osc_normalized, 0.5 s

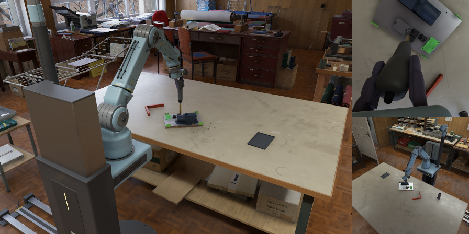R 627 17 973, -3 -25 -97, -100 9 1, 34. Base. Camera -697 -812 1543, 75 49 -44, 53 -85 -2

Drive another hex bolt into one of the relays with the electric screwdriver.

[0.000, -0.001, -0.028, 0.000, 0.000, 0.000, 0.45, 0.000, 0.000, 0.000]
